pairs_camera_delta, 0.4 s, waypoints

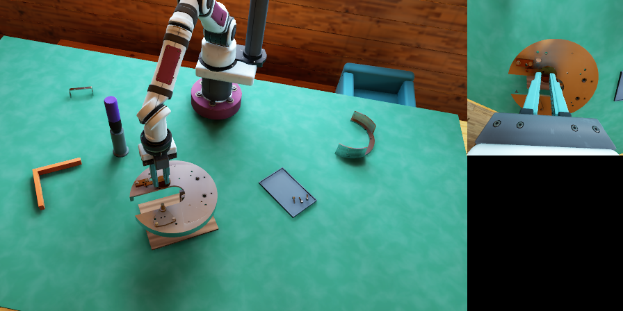R -185 63 1108, -7 63 78, 93 -25 28, 17. Camera 1042, 7 -63 -77

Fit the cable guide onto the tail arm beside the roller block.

position x=+2 y=+0 z=+3 rotation rx=+0.2 ry=+0.4 rz=+0.3 grip=-16
